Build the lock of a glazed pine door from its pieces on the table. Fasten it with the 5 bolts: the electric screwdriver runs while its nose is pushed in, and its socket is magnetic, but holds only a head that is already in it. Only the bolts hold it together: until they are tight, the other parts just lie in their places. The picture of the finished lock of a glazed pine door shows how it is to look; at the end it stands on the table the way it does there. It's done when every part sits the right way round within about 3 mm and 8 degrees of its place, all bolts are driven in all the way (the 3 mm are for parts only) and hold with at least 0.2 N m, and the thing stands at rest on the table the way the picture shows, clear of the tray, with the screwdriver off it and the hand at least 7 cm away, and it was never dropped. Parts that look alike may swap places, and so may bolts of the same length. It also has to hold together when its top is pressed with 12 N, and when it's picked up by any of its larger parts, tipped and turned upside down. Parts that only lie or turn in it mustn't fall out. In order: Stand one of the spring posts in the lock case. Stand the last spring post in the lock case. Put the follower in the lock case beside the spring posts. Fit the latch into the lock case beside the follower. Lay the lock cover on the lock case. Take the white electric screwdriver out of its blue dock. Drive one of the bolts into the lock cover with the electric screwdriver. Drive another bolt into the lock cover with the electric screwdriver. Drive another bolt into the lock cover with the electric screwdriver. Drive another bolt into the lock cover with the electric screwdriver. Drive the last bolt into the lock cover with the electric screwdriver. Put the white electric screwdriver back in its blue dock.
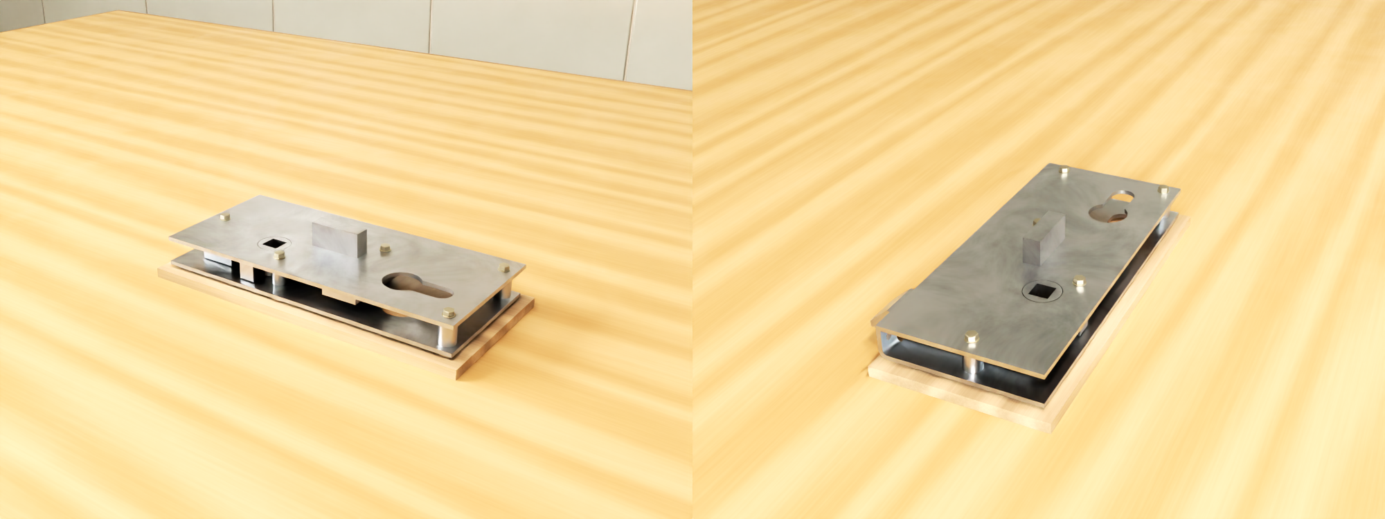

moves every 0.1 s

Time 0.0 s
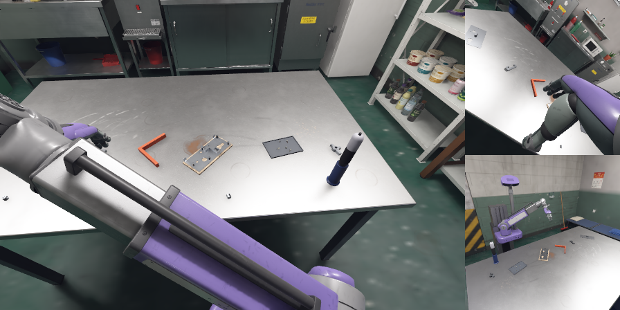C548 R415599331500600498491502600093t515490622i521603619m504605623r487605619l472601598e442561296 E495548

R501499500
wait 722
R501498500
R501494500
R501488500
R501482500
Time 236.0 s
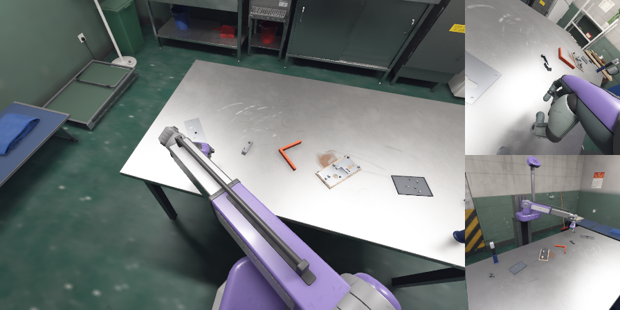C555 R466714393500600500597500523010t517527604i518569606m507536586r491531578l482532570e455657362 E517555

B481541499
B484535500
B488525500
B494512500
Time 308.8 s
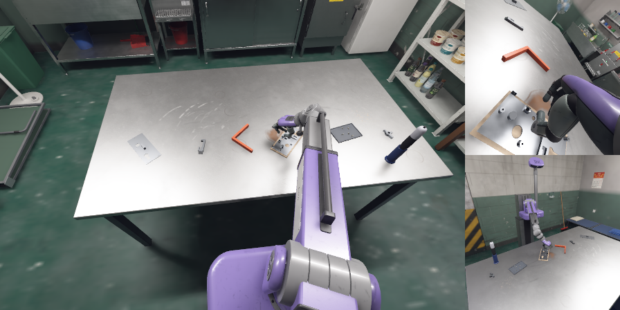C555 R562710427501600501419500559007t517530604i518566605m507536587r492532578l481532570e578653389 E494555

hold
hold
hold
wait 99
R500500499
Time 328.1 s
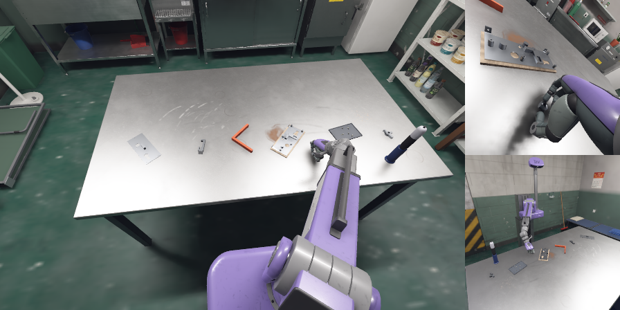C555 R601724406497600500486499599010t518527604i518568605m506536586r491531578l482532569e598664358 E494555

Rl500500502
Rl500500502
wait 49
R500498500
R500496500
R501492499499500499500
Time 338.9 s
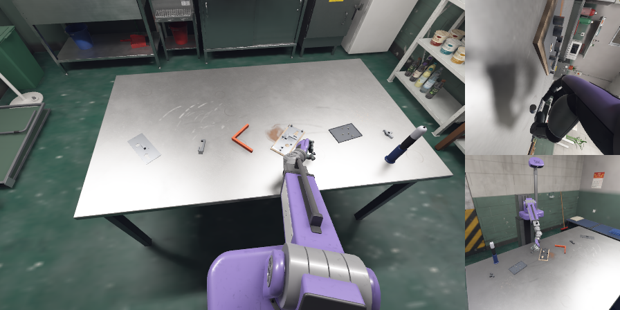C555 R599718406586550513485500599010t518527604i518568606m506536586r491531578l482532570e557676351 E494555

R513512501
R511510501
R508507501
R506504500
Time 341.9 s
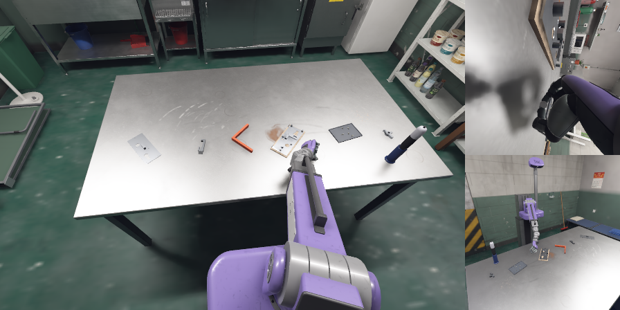C555 R604722406577564507492498600000t518535604i519560604m506534578r492530571l483531564e564674354 E494555

R501497500500508519500
R501497500501508520500
R501497500501508520500
R502497500501509519500
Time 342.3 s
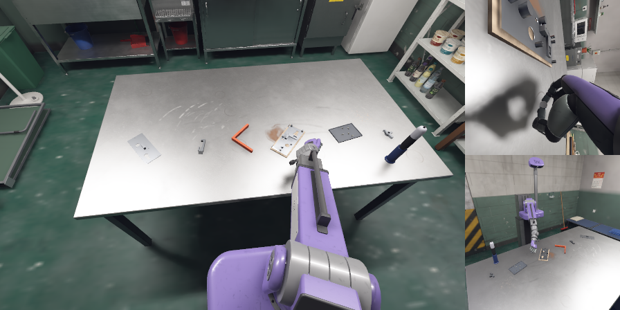C555 R603721406559581501502497600000t518535604i519560604m506534578r492530571l483531564e569668356 E494555

R502498500501509519500
R502499500501509520500
R502499500501508520500
R502500499502508520500
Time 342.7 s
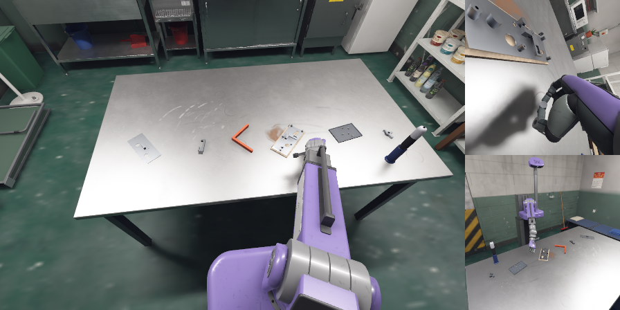C555 R602722406536593497514498599000t518535604i519560604m506534578r492530571l483531564e575663358 E494555

R501499499503508519500
R501500499504509519500
R501500499505509519500
R502501498506508518500
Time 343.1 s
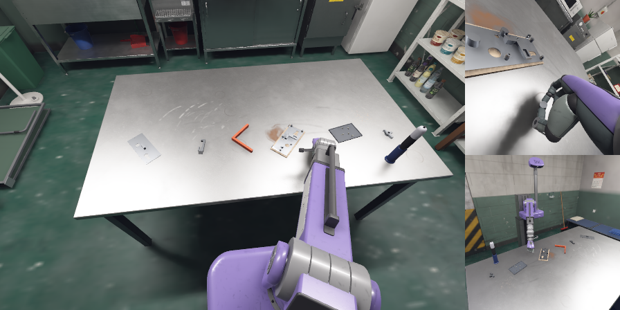C555 R602722407512599499525498597000t518535604i519560604m506534578r492530571l483531564e582662357 E494555

R501501498507508518500t499501499
R501501498507508518500
R501501499507508519500
R501502499506508519500
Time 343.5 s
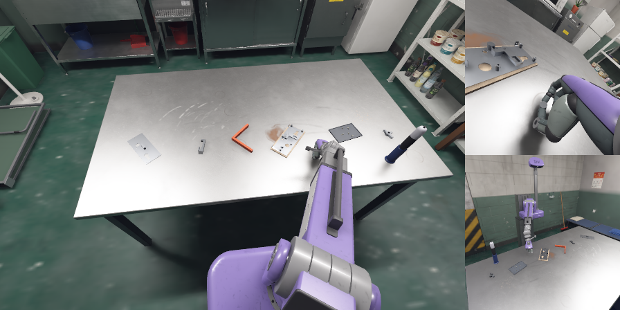C555 R601722407489599508536497593000t517535604i519560604m506534578r492530571l483531564e589663354 E494555

R501502499506509518500
R500502499506508518500
R500502499506508516500
R500502499506506514500
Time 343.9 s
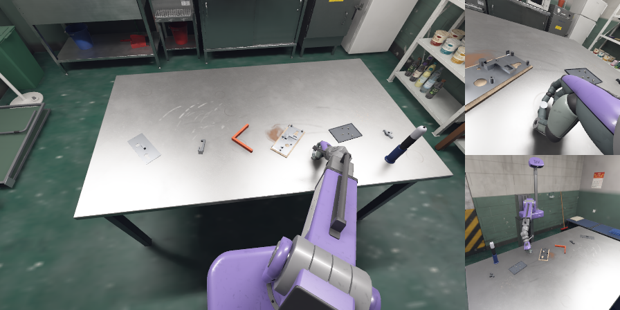C555 R600722407468593518546499589000t517535604i519560604m506534578r492530571l483531564e594667351 E494555

R500502499505505511500
R500502499504504508500
R501501499503503506500
R500501499
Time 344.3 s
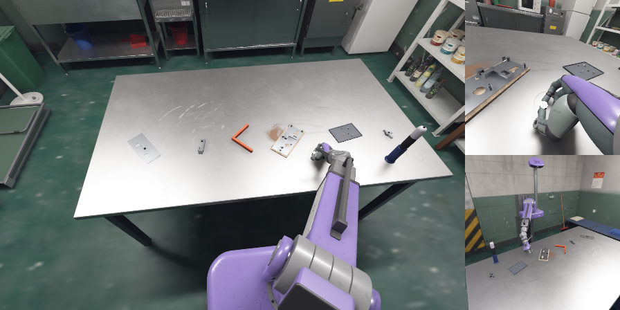C555 R600723407459588525551499586000t517535604i519560604m506534578r492530571l483531564e597670349 E494555

R500501499501501502500
hold
hold
Ri500498500r500500499
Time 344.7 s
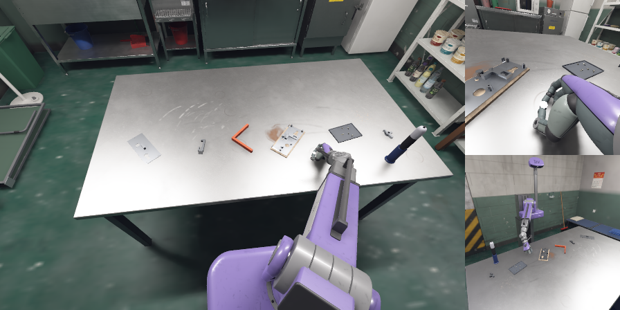C555 R600723407457587526552500586000t517535604i519560604m506534578r492530571l483531564e597670349 E494555

Rt500501500i500499500r500500499
Rt500499500i500501500r499500500
Rr499500500
Rt500498501i500501500r500500499
Rt500498500i500501500r500500499
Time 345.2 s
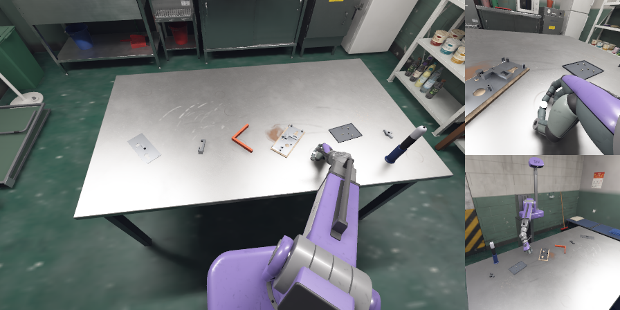C555 R600723407457587526552500586000t517534604i519562605m506534578r491530572l483531564e597670349 E494555

Rt500495500i499505501
Rt500494501i499507501m500501504r500501503l500500502
Rt500495501m500501506l500500504
Rt500498500i499502500r500501503l500500504
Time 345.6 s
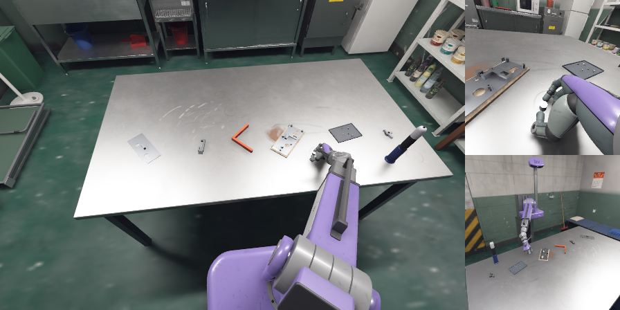C555 R600723407457587526552500586009t517528605i518568606m506535581r492530574l483531565e597671349 E494555

Rm500501505r500501503l500500504
Rm500501503l500501502
Rr500500502l500501502
Rm500501501l500501502
Rl500501502
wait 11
Ri499500499
hold
hold
Ri500500501
hold
hold
hold
hold
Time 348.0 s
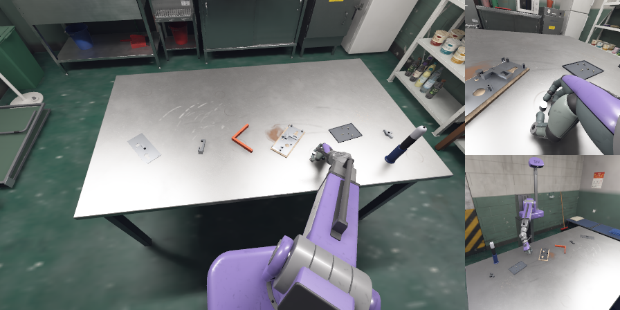C555 R600723407457587526552500586010t517527604i518568605m506536587r492531578l482532570e597670349 E494555

hold
Ri500500499
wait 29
R501498499
R502496499
R503493499500498500500
R503490498500496499500
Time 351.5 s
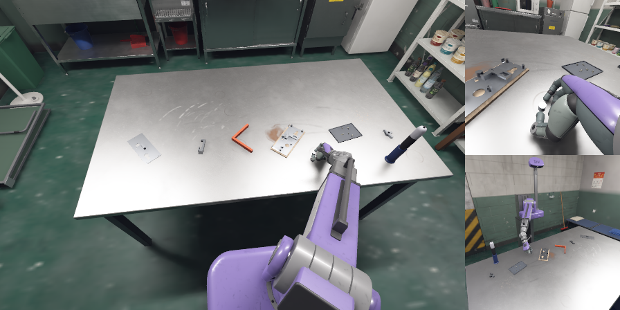C555 R601722407457587526551500586010t517527604i518568605m506536587r492531578l482532570e598670349 E494555

R502489499500493497500
R501489501499490494500
R499492504499486493500
R498494505499483492500
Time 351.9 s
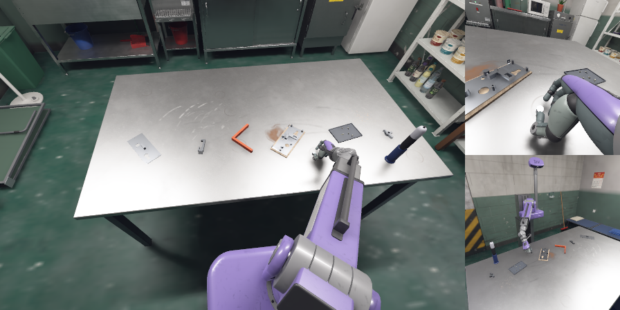C555 R601719407460590520540497592010t517527604i518568605m506536587r492531578l482532570e600666350 E494555

R498495505499481492500
R498495504499480491500
R498496504500481491500
R498495503500481492500
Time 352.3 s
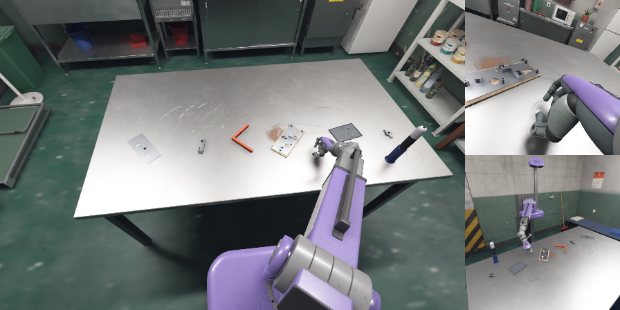C555 R601717408467594510516495599010t517527604i518568605m506536587r492531578l482532570e603663355 E494555

R498495503500481492500
R498495502500481492500
R498496502500481492500
R499495502500480493500
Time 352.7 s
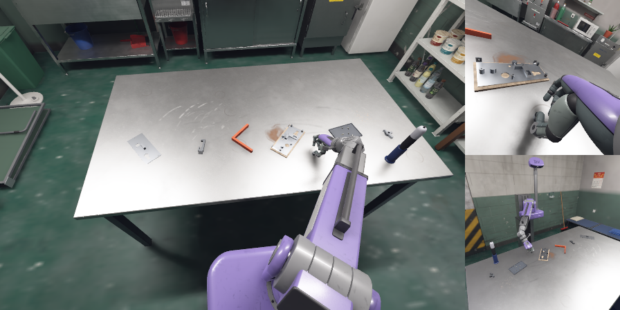C555 R600716409476597504491494599010t517527604i518568605m506536587r492531578l482532570e605661359 E494555

R500495502500480493500
R500495501501480493500
R500495500501481493500
R501495500501480493500
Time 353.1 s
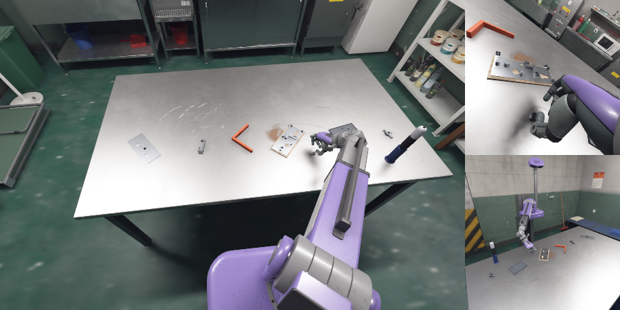C555 R600714409485599500465495593010t517527604i518568605m506536587r492531578l482532570e607659364 E494555

R501495500501480494500
R501495500501480494500
R501495499501480495500
R501495499501480495500
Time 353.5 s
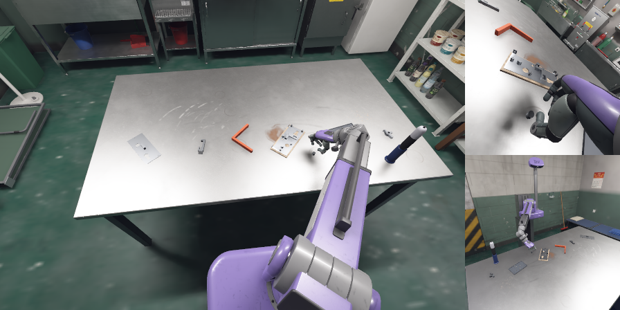C555 R601713409494600499442497581010t517527604i518568605m506536587r492531578l482532570e610656369 E494555

R501496499501482496500
R501497499501484496500
R501498499501488497500
R501499499501492498500
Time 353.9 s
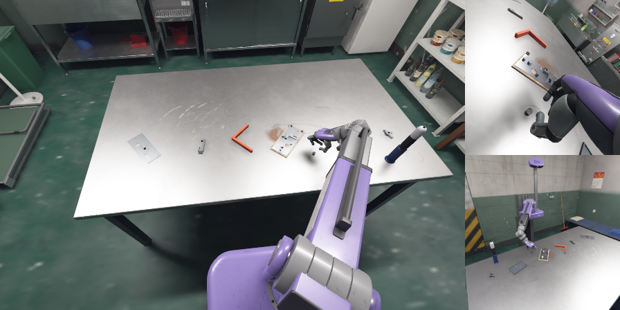C555 R602712409499600500426500567010t517527604i518568605m506536587r492531578l482532570e612655372 E494555

R500499499
R500499499500498500500
hold
R500499500500500500500
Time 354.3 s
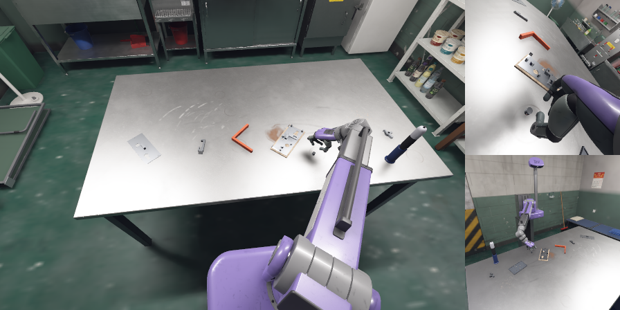C555 R602712408500600500423500564010t517527604i518568605m506536587r492531578l482532570e612655373 E494555

hold
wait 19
R500500499
R499502499
R499504498
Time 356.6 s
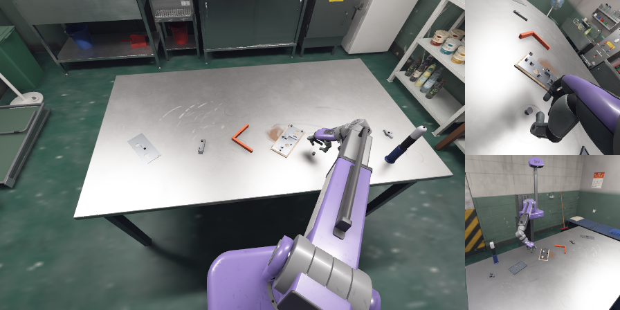C555 R602712408500600500423500564010t517527604i518568605m506536587r492531578l482532570e612655373 E494555

R499508497500499500500
R499511496
R499513496500498500500
R499514496
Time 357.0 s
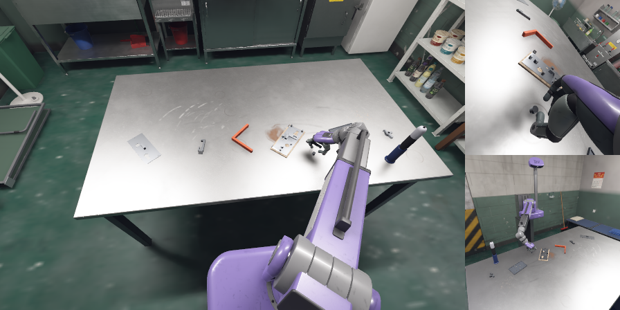C555 R601717407500600500422500563010t517527604i518568605m506536587r492531578l482532570e612658372 E494555

R499514497
R499513498
R500510499
R500507499
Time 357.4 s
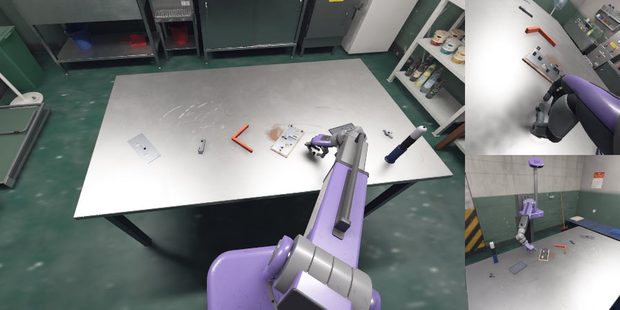C555 R601721407500600500422500563010t517527604i518568605m506536587r492531578l482532570e612663372 E494555

R500504499
R500503500
hold
hold
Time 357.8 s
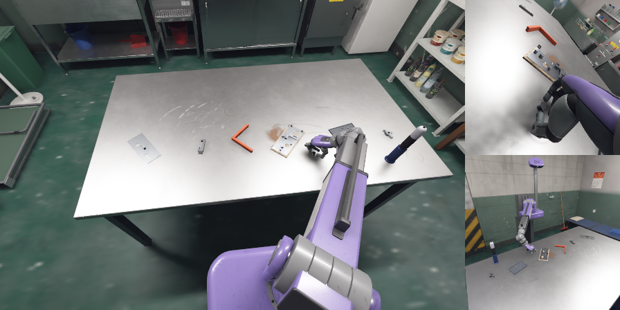C555 R601723407500600500422500563010t517527604i518568605m506536587r492531578l482532570e612664372 E494555

Rt500502500i500499501
Rt500505500i500496500
hold
Ri500495499
Rt500502500i501495499
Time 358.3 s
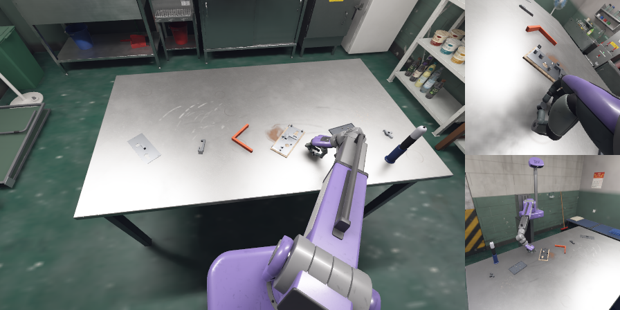C555 R601723407500600500422500563003t517532604i518564605m506536587r492531578l482532570e612664372 E494555

Ri501495499
Rt500502500i501495499
Rt500503500i500496499
Rt500500499i500499500
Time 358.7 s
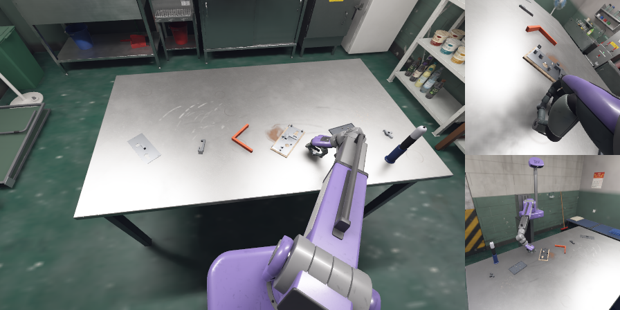C555 R601723407500600500422500563000t517533605i519560604m506536587r492531578l482532570e612664372 E494555

Rt501502498i501498499m500499498r500500497l501500499
Rt501503497i501496497m500498496r500499496l501499496
Rm500498496r500499496l502499496
Rt500504498i501494497m500498496r500499496l502499496
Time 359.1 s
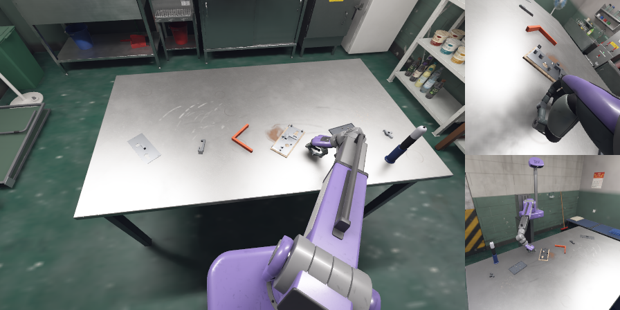C555 R601723407500600500422500563000t518535603i519560604m507534583r492530575l483531566e612664372 E494555

Rt500503499m500498496r500499496l501499496
Rm500499496r500499496l501499496
Rm500499496r500499496l501499496
Rm500499496r500499496l501500496
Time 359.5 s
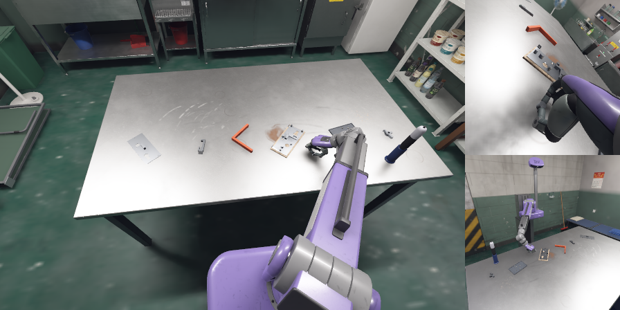C555 R601723407500600500422500563000t518535604i519559604m507533578r492529571l484530561e612664372 E494555

Rm500499496r500499496
Rm500499496r500499496
Rm500499496r500499496l500500498
Rm500500496r500500496
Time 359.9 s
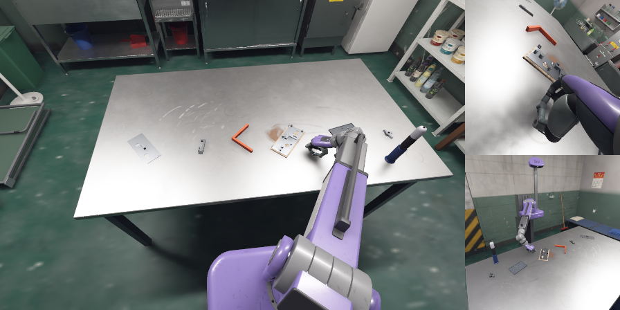C555 R601723407500600500422500563000t518535604i519559604m507532573r492528566l484530558e612664372 E494555

Rl500501499
Rm500501498
R500497499m500501498r500501497
R500494500
R499488501
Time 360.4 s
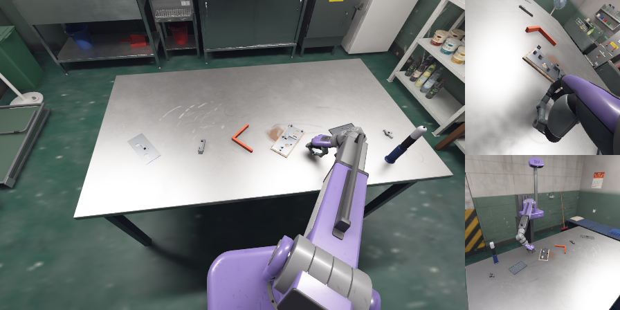C555 R601722407500600500422500563000t518535604i519559604m507533570r492529564l483531557e612663372 E494555

R497484504
R491479510
R484478517
R475480525
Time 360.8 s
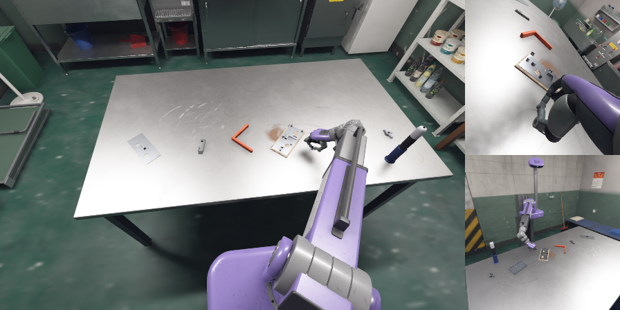C555 R597714411500600500422500562000t518535604i519559604m507533570r492529564l483531557e609658375 E494555

R468484530
R461491530
R458497528
R456502524t499503498
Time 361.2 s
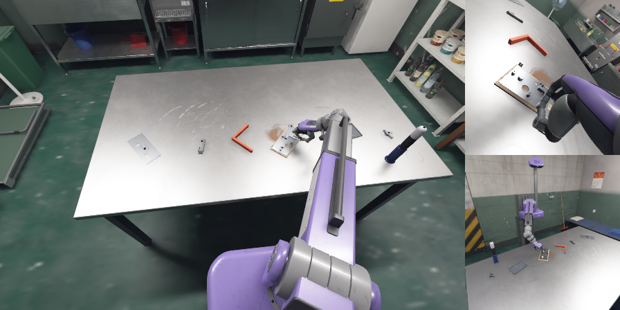C555 R583712423500600499422501562000t518535604i519559604m507533570r492529564l483531557e598654385 E494555

R455505521
R458507516
R464507512t500503498
R474507507
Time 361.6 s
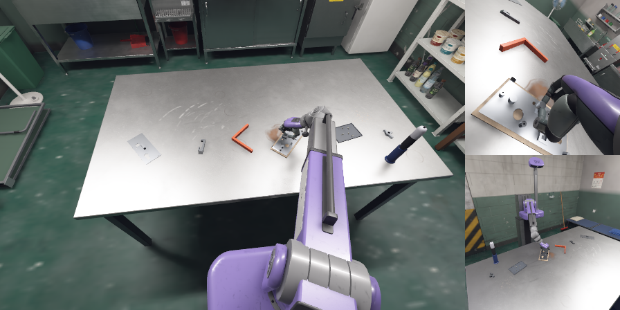C555 R568714429500600499422501562000t517535604i519559604m507533570r492529564l483531557e585657391 E494555

R483506504
hold
hold
hold
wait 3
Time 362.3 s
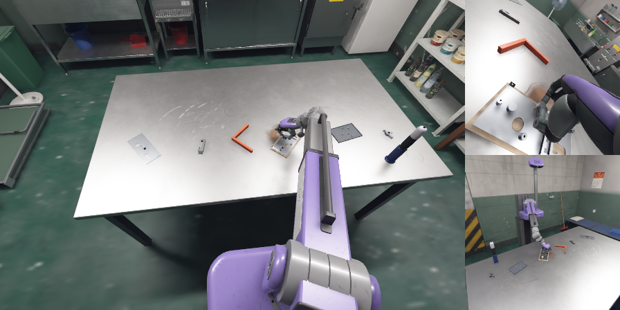C555 R565716430500600500422500563000t517535604i519559604m507533570r492529564l483531557e582658392 E494555

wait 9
Rt501503498
hold
hold
hold
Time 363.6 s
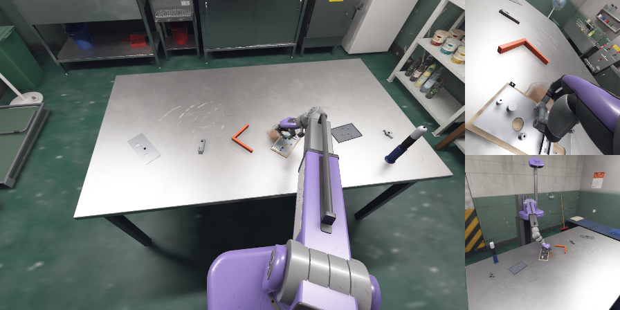C555 R565716430500600500422500563000t518535604i519559604m507533570r492529564l483531557e582658392 E494555

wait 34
Rt500502499
hold
hold
hold
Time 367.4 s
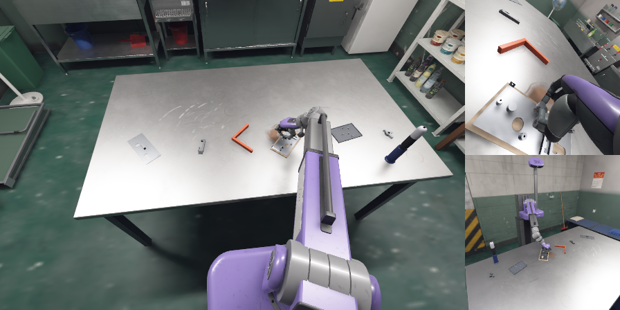C555 R565716430500600500422500563000t518535604i519559604m507533570r492529564l483531557e582658392 E494555

hold
Rt500503498
hold
hold
hold
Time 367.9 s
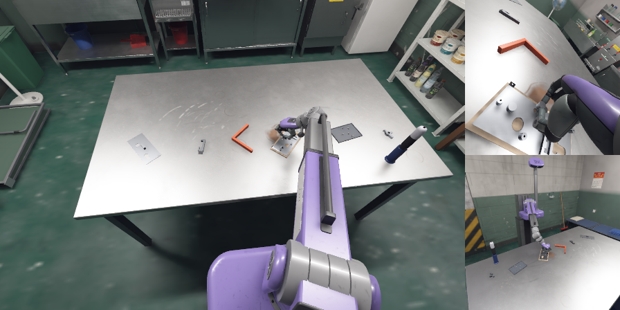C555 R565716430500600500422500563000t518535604i519559604m507533570r492529564l483531557e582658392 E494555

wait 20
R500502500500500501500
R500505501499500502500
R501508501498500503500
R502509501
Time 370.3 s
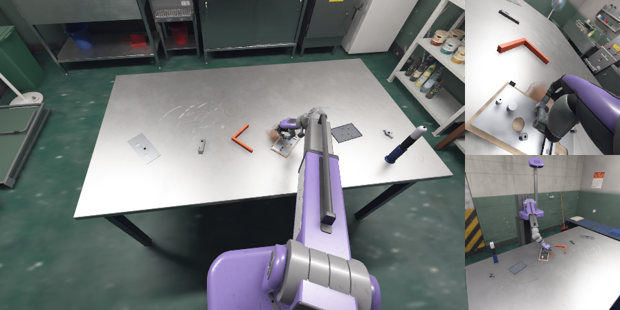C555 R565717430498600498422499563000t518535604i519559604m507533570r492529564l483531557e583660393 E494555

R502508500498500502500
R501506500
R500503500t499503498
R500502501
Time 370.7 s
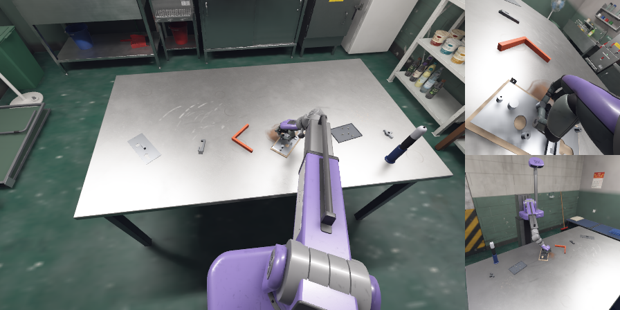C555 R566720430496600497422499563000t519535604i519559604m507533570r492529564l483531557e584663394 E494555

hold
R501502501
hold
hold
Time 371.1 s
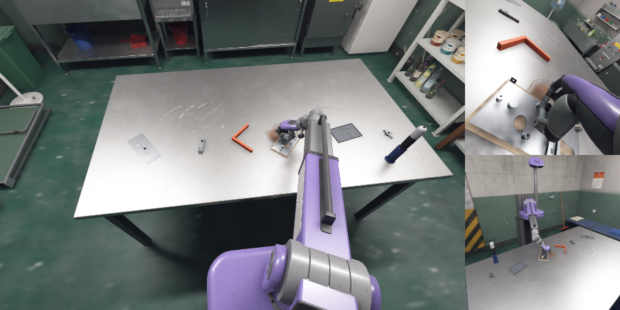C555 R566720430496600497422499563000t519535604i519559604m507533570r492529564l483531557e584663394 E494555

R500501500t498502499
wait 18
R501500500
hold
hold
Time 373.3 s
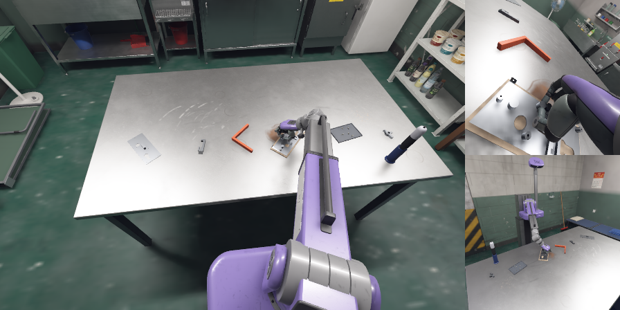C555 R566720430496600497422499563000t519535604i519559604m507533570r492529564l483531557e584663394 E494555

R501500500
R502500500
R502501500
hold
R501501501
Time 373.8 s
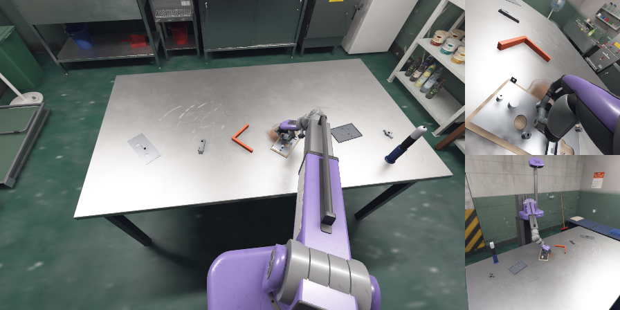C555 R566720430496600497422499563000t519535604i519559604m507533570r492529564l483531557e584663394 E494555

hold
hold
R501501500
R501501499t497502498
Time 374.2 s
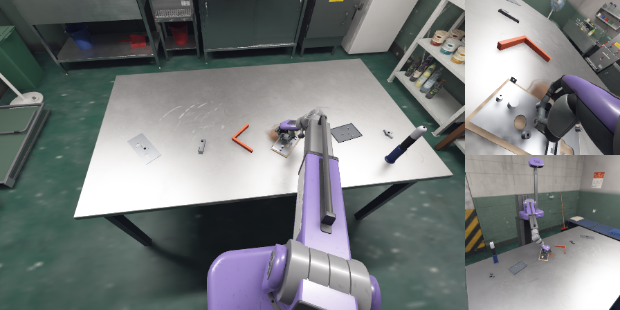C555 R566720430496600497422499563000t519535604i519559604m507533570r492529564l483531557e584663394 E494555

hold
hold
Rt498502499
hold
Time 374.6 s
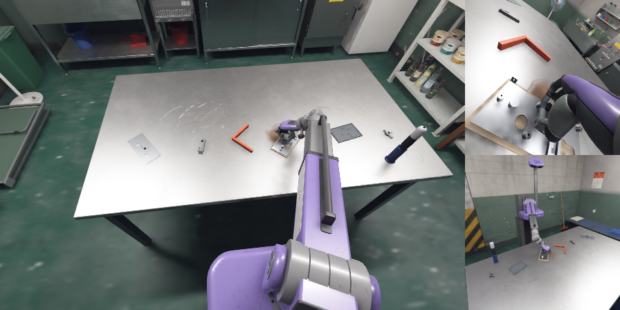C555 R566721430496600497422499563000t518535604i519559604m507533570r492529564l483531557e584663394 E494555

hold
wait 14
Ri501494496
hold
hold
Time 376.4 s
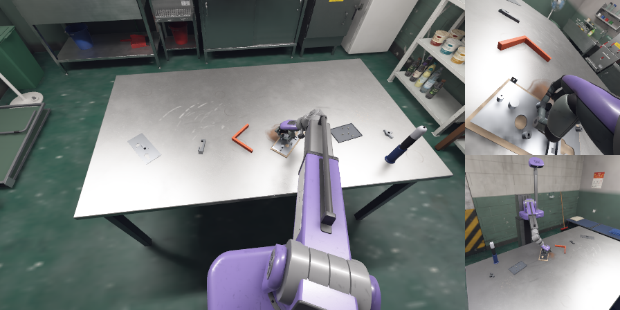C555 R566721430496600497422499563000t518535604i520559603m507533570r492529564l483531557e584663394 E494555

hold
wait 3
R502500500
hold
R502500501
